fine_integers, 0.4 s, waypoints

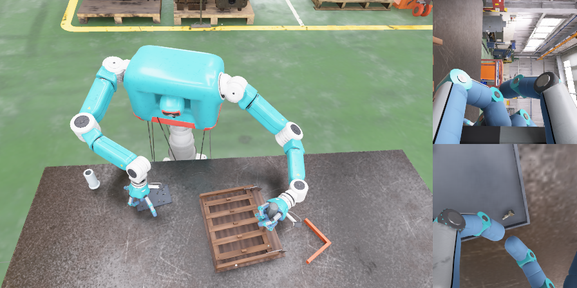R 516 -38 27, 15 -9 -98, 85 -50 17, 6, tips 0 -10 111, 96 0 108, 0 10 111, -94 0 111. L 595 450 188, 78 -63 -1, 46 55 69, 0, tips 0 3 115, 6 0 78, 0 -11 77, -8 0 77. Base. Camera 1047 340 1105, -65 -8 -76, -18 98 4
51620,-3772,2717,25921,14808,1273,644,0,-1007,11116,9593,0,10835,0,977,11135,-9391,0,11062,59473,44957,18776,10471,11807,659,0,0,273,11461,589,0,7799,0,-1054,7739,-775,0,7747,0,0,0

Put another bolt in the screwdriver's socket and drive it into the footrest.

51600,-3787,2683,25922,14807,1279,673,0,-950,11077,9597,0,10829,0,1027,11126,-9699,0,10759,59639,44909,18646,10564,11859,690,305,0,280,11463,339,0,1948,100,-2204,1638,-2125,-100,1646,-8,2,1
